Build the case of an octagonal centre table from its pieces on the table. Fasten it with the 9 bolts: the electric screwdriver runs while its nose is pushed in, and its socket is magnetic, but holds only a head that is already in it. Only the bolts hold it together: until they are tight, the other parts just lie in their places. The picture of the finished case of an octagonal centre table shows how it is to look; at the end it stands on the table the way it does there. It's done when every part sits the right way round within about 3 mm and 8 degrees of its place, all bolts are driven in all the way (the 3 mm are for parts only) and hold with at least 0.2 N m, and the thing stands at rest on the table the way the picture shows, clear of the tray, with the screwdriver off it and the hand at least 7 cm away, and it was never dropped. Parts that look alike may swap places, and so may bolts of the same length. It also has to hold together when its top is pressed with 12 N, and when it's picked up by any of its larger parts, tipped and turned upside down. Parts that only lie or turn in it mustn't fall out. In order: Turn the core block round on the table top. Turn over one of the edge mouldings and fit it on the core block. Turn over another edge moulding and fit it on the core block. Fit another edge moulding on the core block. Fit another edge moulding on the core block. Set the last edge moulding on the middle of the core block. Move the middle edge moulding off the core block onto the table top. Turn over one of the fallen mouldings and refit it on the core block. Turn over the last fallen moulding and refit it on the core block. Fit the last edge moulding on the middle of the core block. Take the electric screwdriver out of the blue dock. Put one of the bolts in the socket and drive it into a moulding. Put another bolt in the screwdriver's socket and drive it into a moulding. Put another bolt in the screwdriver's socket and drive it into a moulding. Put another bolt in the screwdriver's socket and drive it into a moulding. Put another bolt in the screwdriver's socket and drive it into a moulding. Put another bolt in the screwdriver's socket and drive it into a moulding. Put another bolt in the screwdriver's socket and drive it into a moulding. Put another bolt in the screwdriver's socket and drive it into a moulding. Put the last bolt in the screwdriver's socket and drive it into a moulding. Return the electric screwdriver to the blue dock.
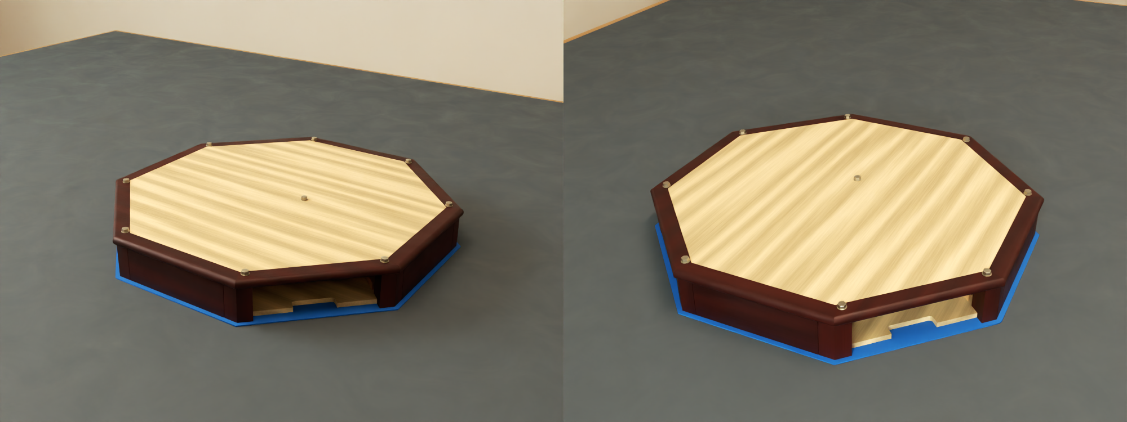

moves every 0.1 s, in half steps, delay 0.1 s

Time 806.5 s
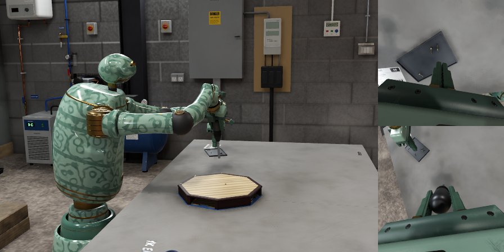C510 R529603766520577560592507461036e490578667 L529641837488599497464493407001e464598847

R487522600528494490500 L496508532497410521500
R488520598528496490500 L498508529496410520500
R488520598528496490500 L501508528490408518500
R489522596529494488500 L503508529488408514500
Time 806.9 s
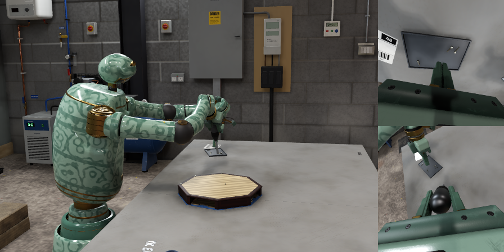C510 R527607785522564574593509465036e489590679 L529643842480596482525487404001e468593844

R489520596529494488500 L502508530486410513500
R490518595531494489500 L504508530483410511500
R489516587529496488500 L508508527481410506500
R490514577525496491500 L510508528480414503500
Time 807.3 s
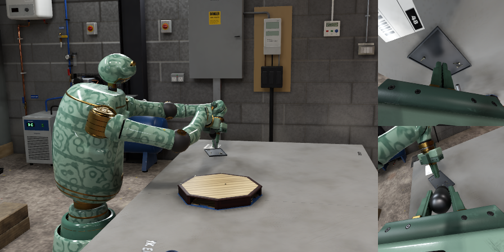C510 R525613808522543587596508472036e484601693 L531646850496590456586481452001e467593846

R490508556518498492500 L509500521481424501500
R494504533512500495500 L506494510487440500500
R495500513 L501488498492460498500
L498484487494478499500
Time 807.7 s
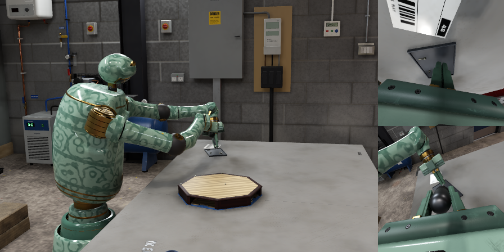C510 R524614814523536590596508473036e481605699 L532645852514586451597479489001e456596855

R498498499503500499500 L495486484
L496490486
L497494494500500500500
hold
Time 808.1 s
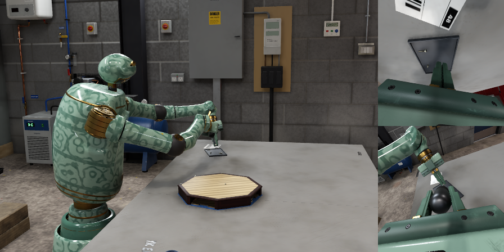C510 R524614815523535591596508473036e481605699 L532643849515585450597479494001e454597857

R498496499
hold
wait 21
L496496495
L495494493
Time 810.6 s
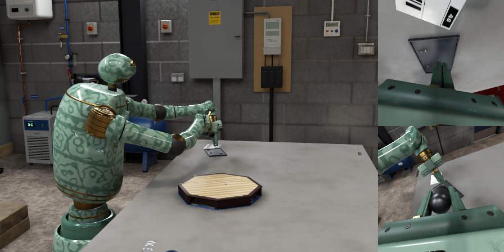C510 R524614815523535591596508473036e481605699 L532643849515585450597479493001e453597858

L494492490
L494490490
L496490491
L498492492
